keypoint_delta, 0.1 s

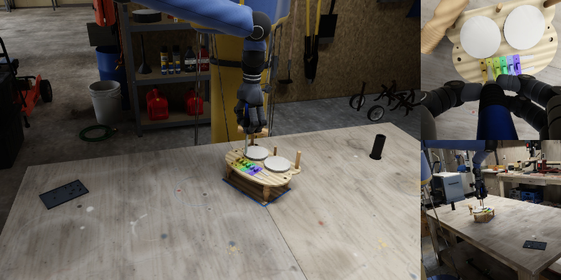R 130 572 1069, -3 100 -7, 44 -5 -90, 14, tips 0 -21 157, 15 16 160, -15 16 160. Base. Camera 793, 0 50 87, 100 0 0

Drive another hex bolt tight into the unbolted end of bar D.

R497502499507499489496500513t500517489i500486492m500487494 B500500500
